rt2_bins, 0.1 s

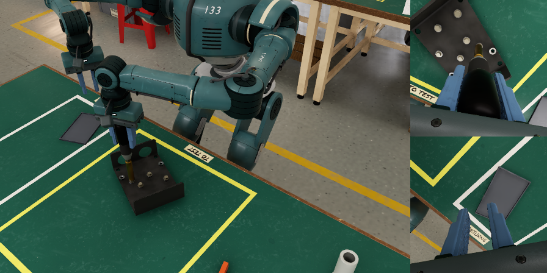R 387 -198 195, 0 -1 -100, 86 -50 0, 24. L 478 42 176, 0 -1 -100, 33 -94 1, 36. Base. Camera 961 697 867, -59 -47 -65, -62 79 -1

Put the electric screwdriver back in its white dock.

0 128 128 128 128 128 128 200 128 129 139 128 128 128 255 128 128 128
